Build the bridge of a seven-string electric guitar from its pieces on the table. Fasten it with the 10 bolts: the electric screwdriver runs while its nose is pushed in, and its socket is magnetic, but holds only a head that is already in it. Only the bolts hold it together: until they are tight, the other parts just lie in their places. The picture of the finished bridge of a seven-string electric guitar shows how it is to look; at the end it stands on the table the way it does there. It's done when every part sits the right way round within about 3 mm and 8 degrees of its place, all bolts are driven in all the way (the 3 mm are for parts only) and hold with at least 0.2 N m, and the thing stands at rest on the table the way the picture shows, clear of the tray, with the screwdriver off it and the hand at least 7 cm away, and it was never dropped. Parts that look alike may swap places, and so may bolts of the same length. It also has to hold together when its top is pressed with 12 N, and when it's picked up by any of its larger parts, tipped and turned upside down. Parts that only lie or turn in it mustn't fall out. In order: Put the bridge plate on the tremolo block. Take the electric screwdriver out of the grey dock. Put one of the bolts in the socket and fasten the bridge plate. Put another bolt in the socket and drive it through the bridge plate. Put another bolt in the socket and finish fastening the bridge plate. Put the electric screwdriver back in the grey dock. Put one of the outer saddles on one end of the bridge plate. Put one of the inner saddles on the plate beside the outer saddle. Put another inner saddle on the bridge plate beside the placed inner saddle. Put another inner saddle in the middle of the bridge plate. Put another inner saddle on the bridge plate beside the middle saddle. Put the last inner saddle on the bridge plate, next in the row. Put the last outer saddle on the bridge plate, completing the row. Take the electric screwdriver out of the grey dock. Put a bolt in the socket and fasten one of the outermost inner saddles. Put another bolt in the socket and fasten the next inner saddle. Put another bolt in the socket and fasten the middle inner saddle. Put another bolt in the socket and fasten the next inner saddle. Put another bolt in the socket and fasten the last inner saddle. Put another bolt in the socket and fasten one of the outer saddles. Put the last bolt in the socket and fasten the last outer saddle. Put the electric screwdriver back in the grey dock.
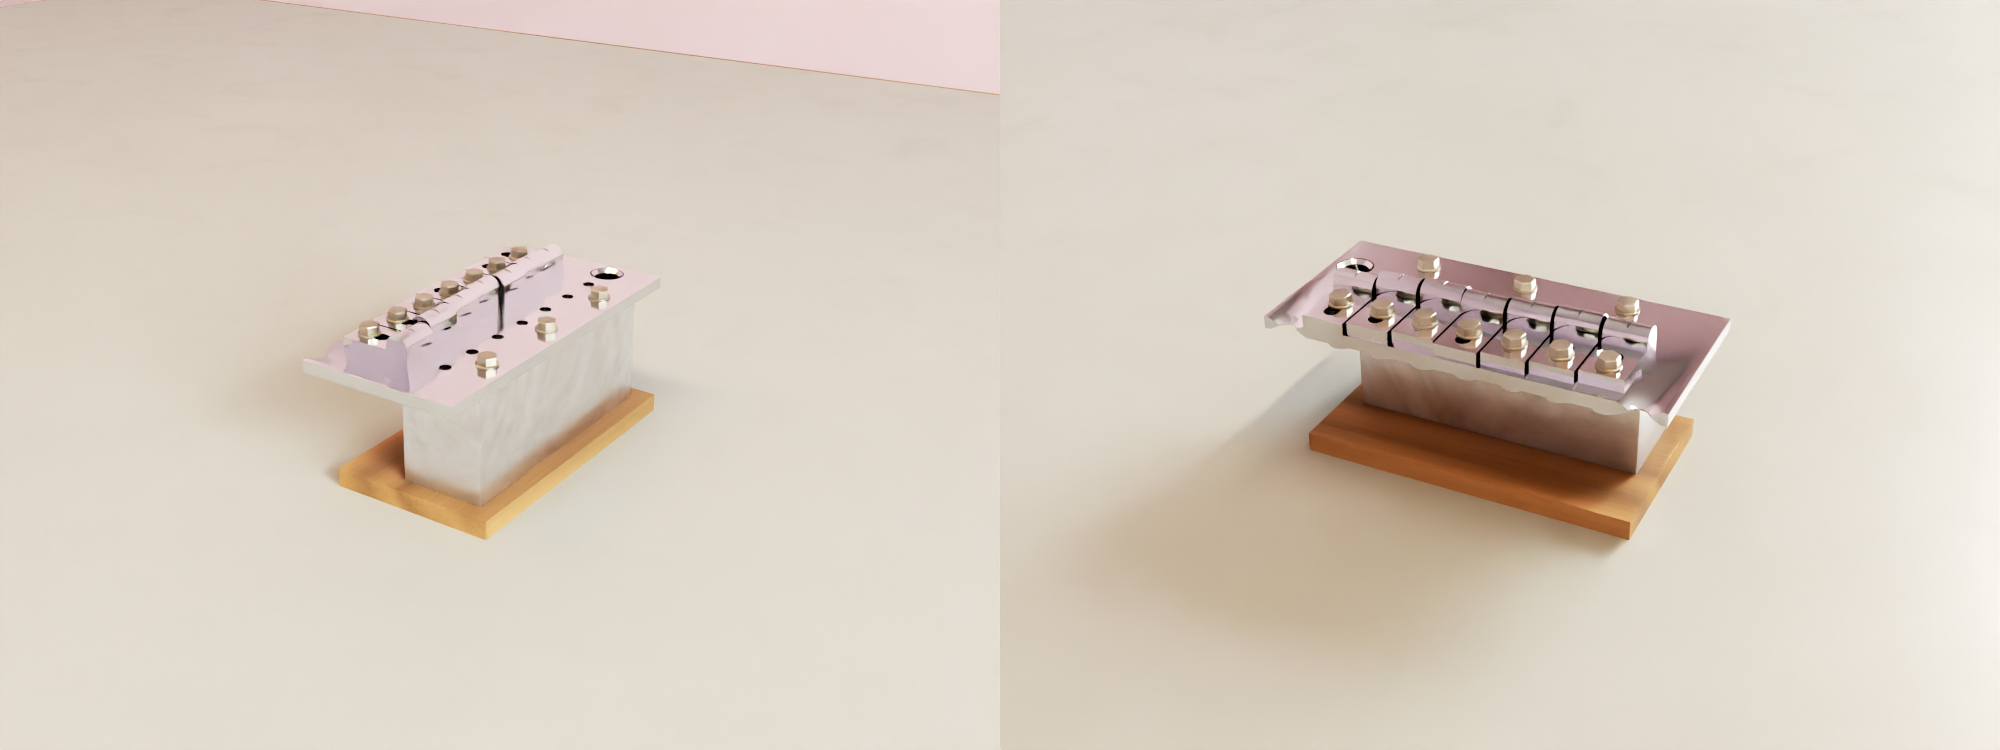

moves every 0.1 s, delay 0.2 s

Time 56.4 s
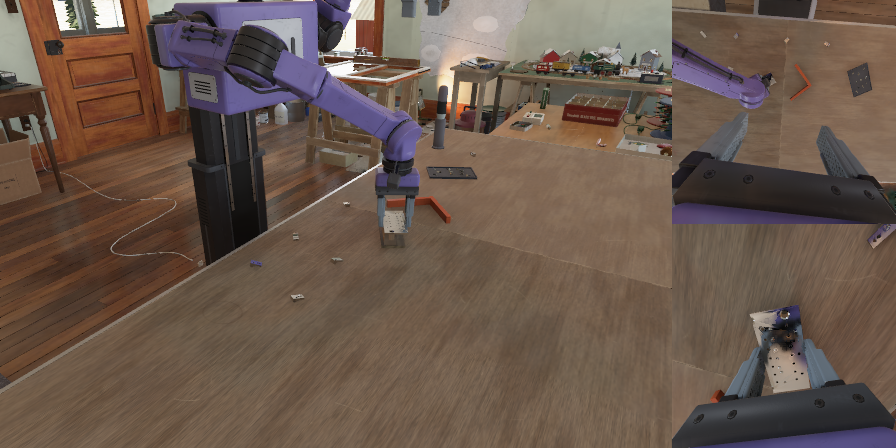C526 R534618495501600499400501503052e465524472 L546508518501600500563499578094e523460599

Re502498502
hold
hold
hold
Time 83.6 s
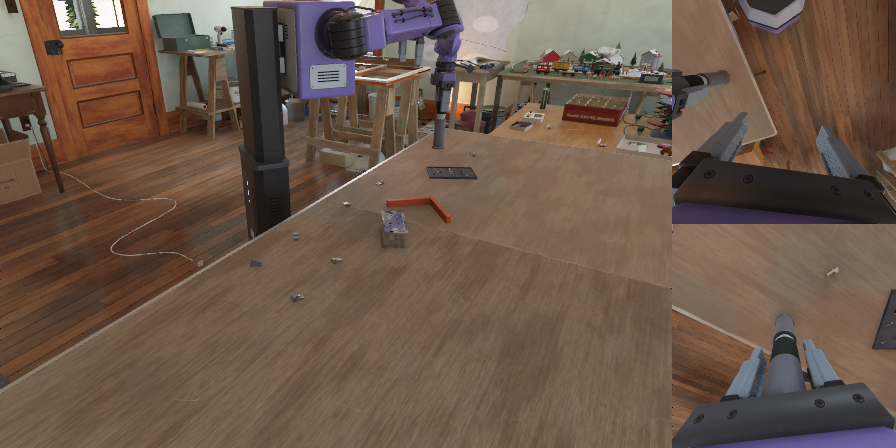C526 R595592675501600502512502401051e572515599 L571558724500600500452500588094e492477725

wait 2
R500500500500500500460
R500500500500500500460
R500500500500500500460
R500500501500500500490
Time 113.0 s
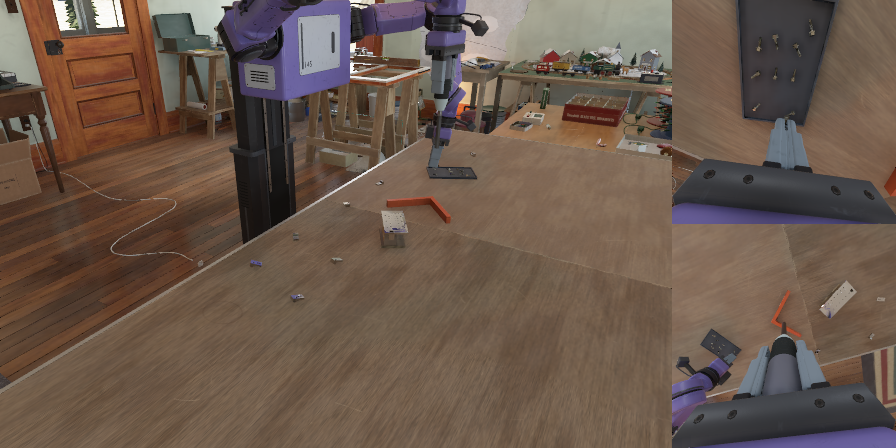C526 R560549530502600500435502424034e482491505 L575620600484599503493502400002e582513664

R462505476500493501500 L491497485504480508500
R467504478500494500500 L491497485505480508500
R475504483500495500500 L492497486505480508500
R482502488 L492496486505480508500
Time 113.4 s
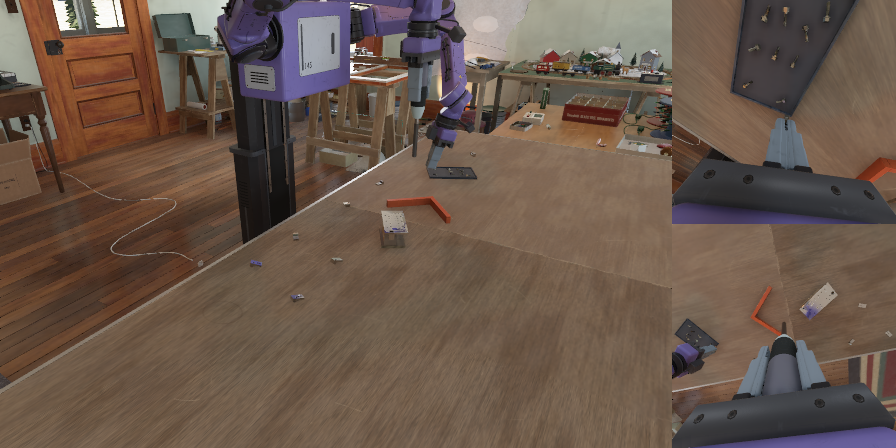C526 R544552520502600501443502418034e464494494 L572619593472596502522509403002e582515658

R490500494500498501500 L492496485505480508500
R496499498 L492496485505480508500e500506490
L492497485506481508500
L492497486506481508500
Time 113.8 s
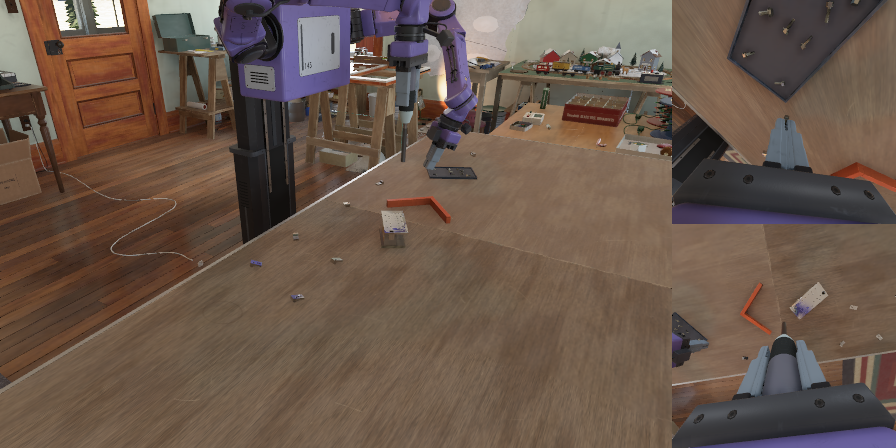C526 R539553516502600501446502416034e459495492 L570617587462592500545519412002e582516653

L492497485506481508500
L492496484507480508500
L492496484507481508500
L492496484507481508500
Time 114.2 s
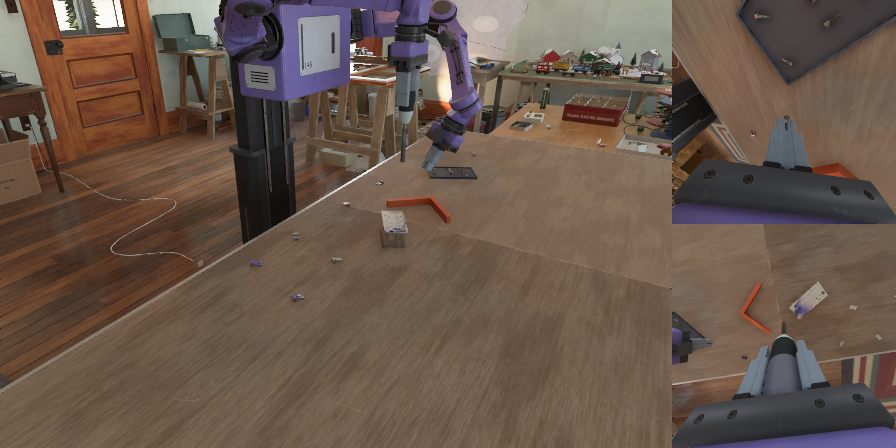C526 R539553516502600501446502416034e459495492 L568617583454589498560529425002e582517650

L492497484507481508500
L492497484507481509500
L492497484507481509500
L492497484508481509500
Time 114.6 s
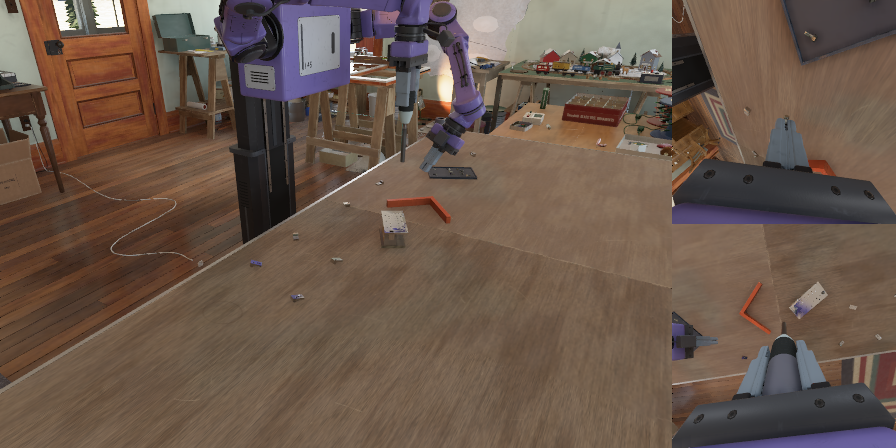C526 R539553516502600501446502416034e459495492 L565616576445583493573544448002e581519645

L492497484508482509500e499509493
L491497484508482509500
L492497484508482509500
L492496484508482509500
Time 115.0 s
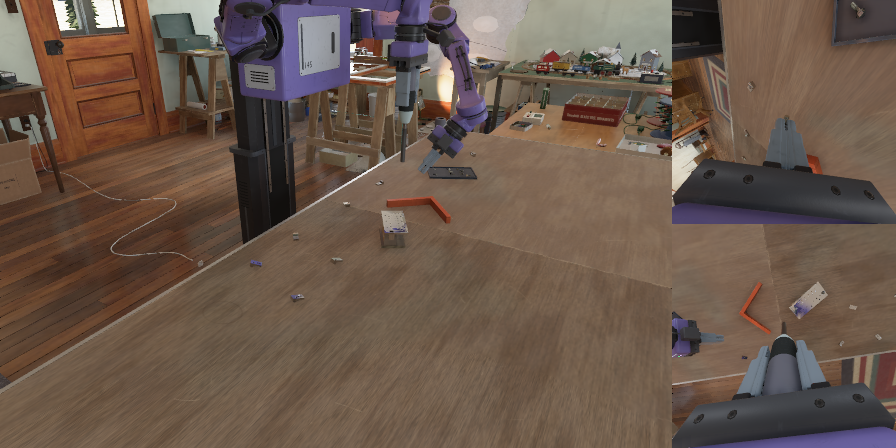C526 R539553516502600501446502416034e459494492 L562615570438577488577557471002e581522642

L492496484509482510500
L492496484509482510500
L493496484509482511500
L492495485508483511500
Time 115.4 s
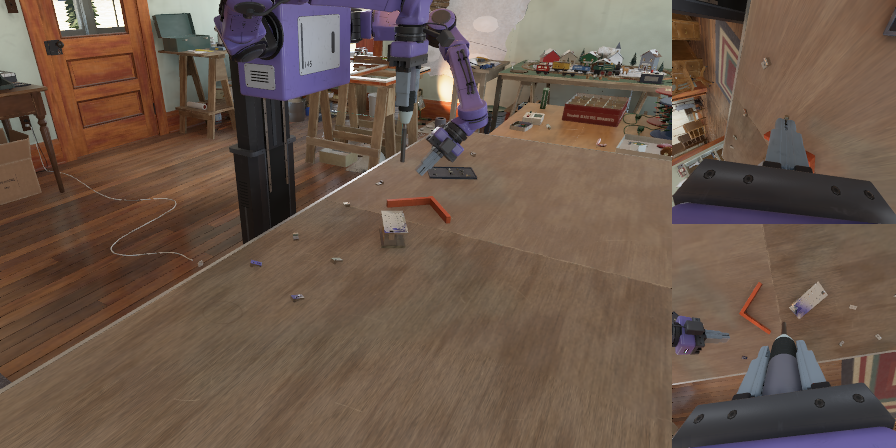C526 R539553516502600501446502416034e459494492 L560614565432571481573568495002e580524639

L492496485508483511500
L493496484509483511500
L493496483509483511500
L493496482509484511500
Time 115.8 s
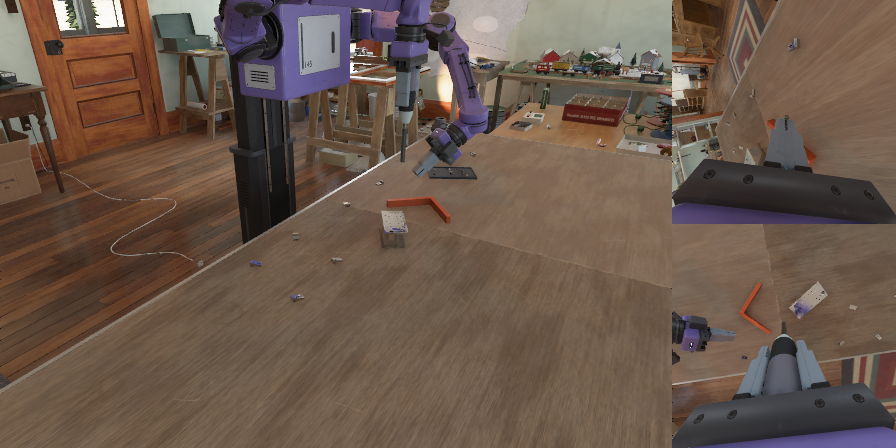C526 R539553516502600501446502416034e459494492 L557613559428564473561577518002e579526638

L493496483509484511500
L494496484510484512500
L494497484510484512500
L494497484509484513500
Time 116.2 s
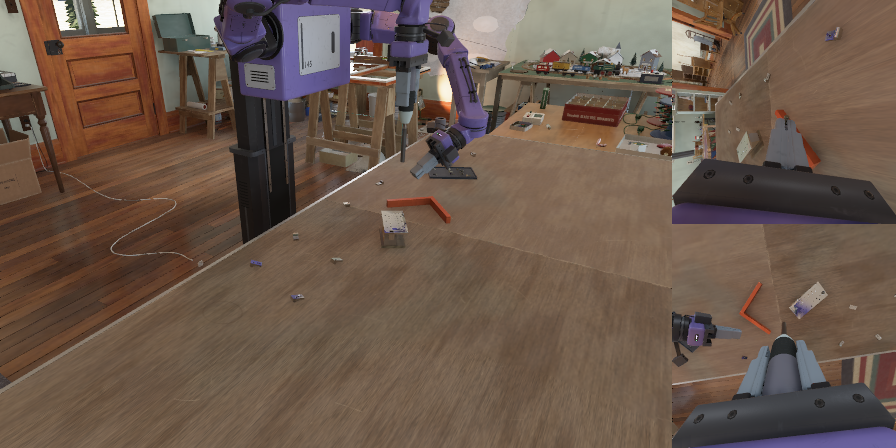C526 R539553516502600501446502416034e459494492 L555612554426558467546581536002e579528636

L494497483509485513500
L493496484509485513500
L493496484510485513500
L494496483510485513500
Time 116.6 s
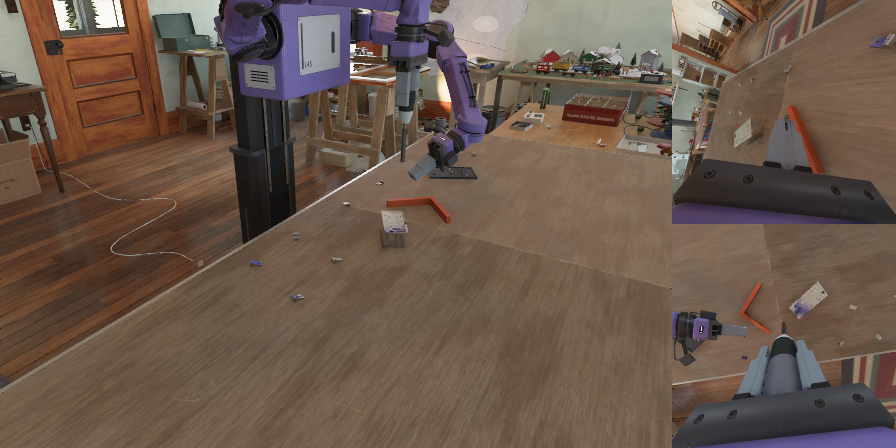C526 R539553516502600501446502416034e459494492 L553611547424549458521581555002e578531634

L494496483509485514500
L494496483509486514500
L495497484509486514500
L496496484509486514500
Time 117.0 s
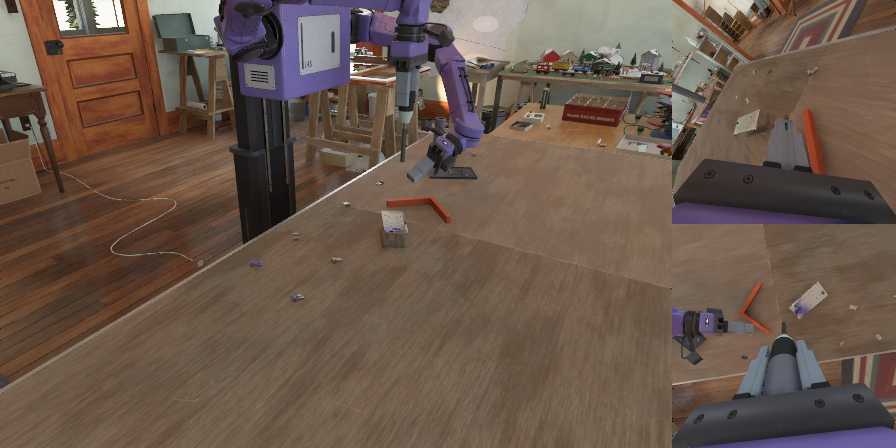C526 R539553516502600501446502416034e459494492 L550610541425542449496574567002e577534632

L495496484509486515500
L494495484509487515500
L494495484509487516500
L494495483509487516500
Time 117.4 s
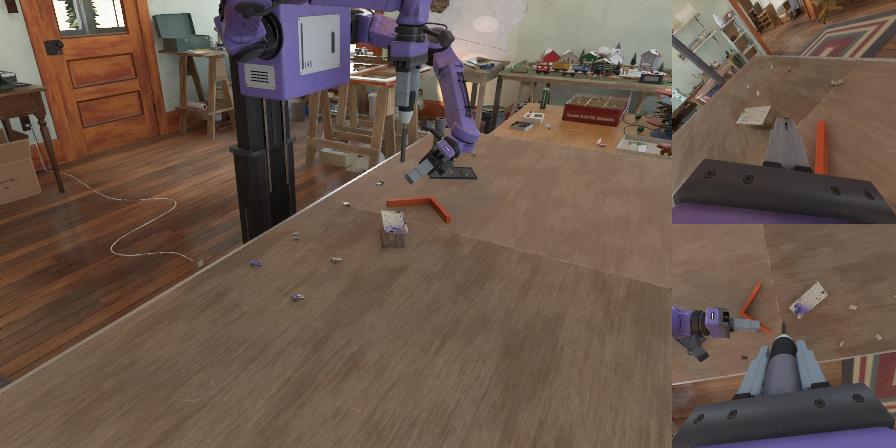C526 R539553516502600501446502416034e459494492 L548608536427535442474565572002e576536631

L494496484509487516500
L495496484508488516500
L495496484508488516500
L494496484508488517500
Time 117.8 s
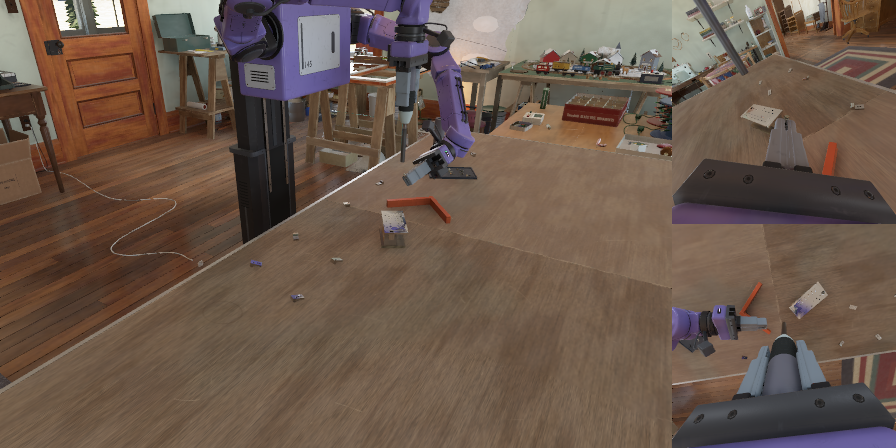C526 R539553516502600501446502416034e459494492 L546607531430528434451548572002e575538630

L494496484508488517500
L494495484508489517500
L495496484507489517500
L495496484507489518500
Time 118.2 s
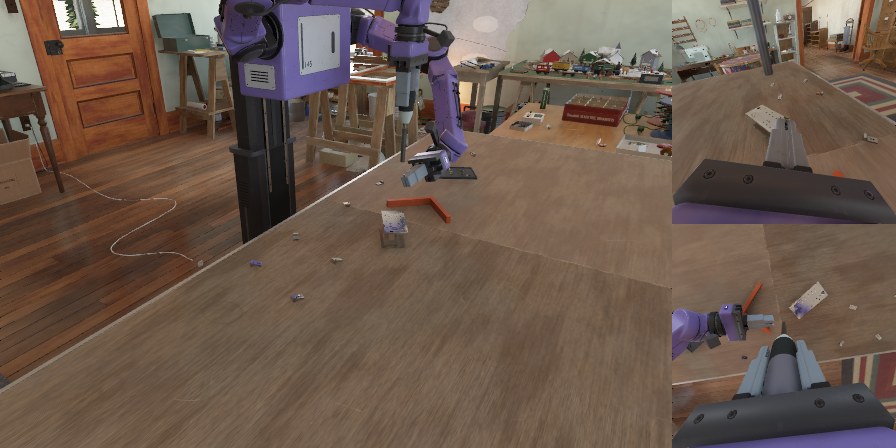C526 R539553516502600501446502416034e459494492 L543605524436520426430526567002e573542629

L496496484507489518500
L496496486507490516500
L497497491504493511500
L498499496
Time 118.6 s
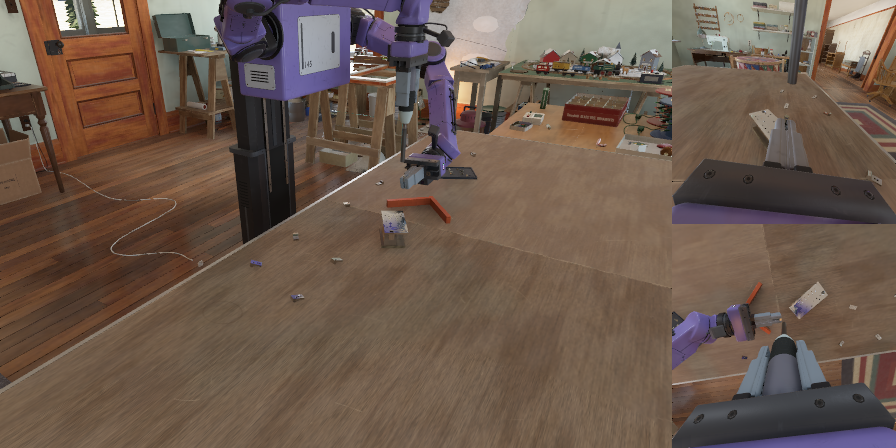C526 R539553516502600501446502416034e459494492 L542604518443513419419503558002e571546628

hold
L500500500500500500500
hold
hold
hold
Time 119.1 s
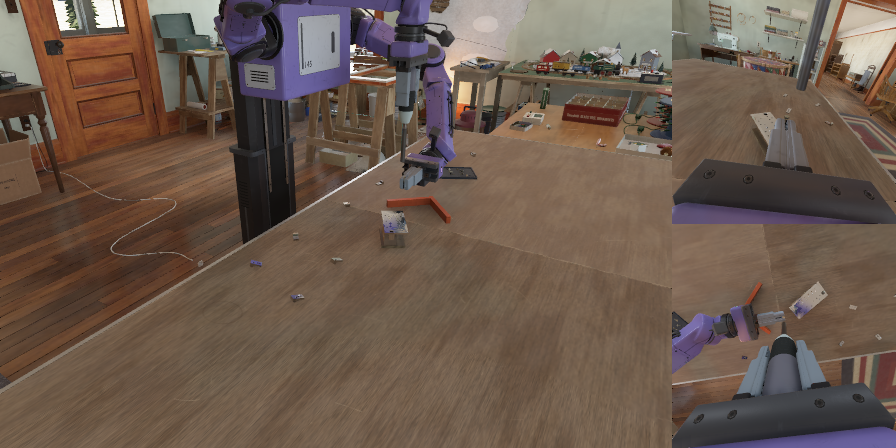C526 R539553516502600501446502416034e459494492 L541604517445512418417498556002e571547628

L500499501500500500509
hold
hold
hold
hold
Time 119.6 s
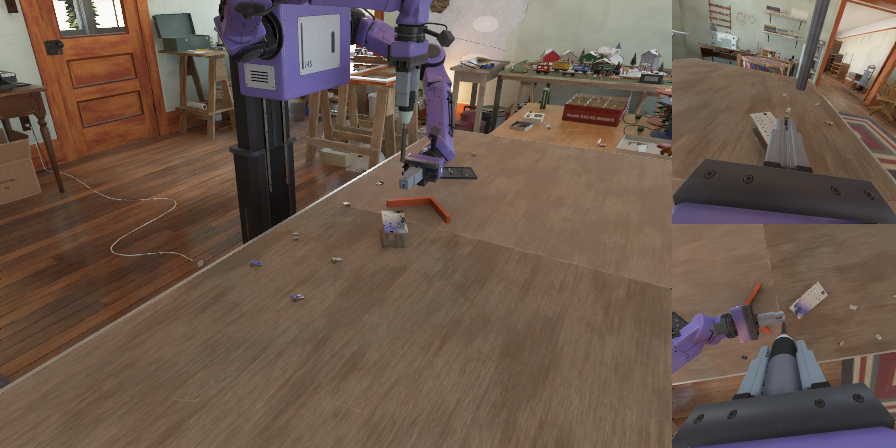C526 R539553516502600501446502416034e459494492 L541604517445512418417498556002e571547628

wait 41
R501505499
R502512498
R503518497
R503520498e505512497
R503516499 L500500500
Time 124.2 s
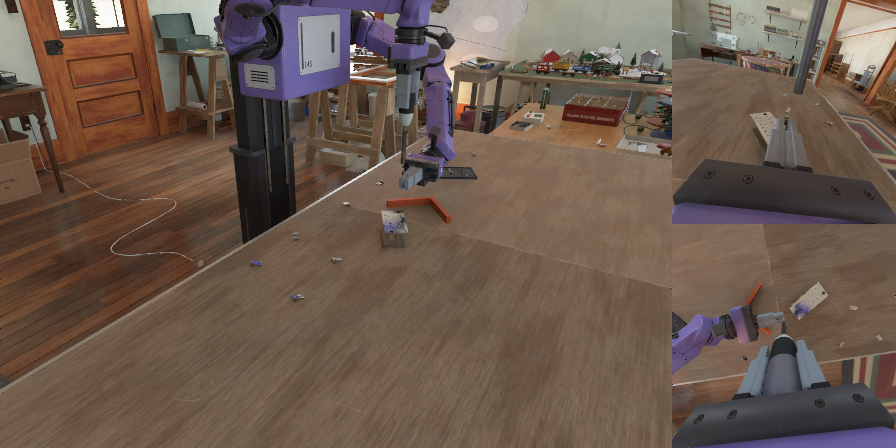C526 R540555516502600501446502416034e460496492 L541604517445512418417498556002e571547628

R501510500
R500504501 L500499500
R500503501
R500503501
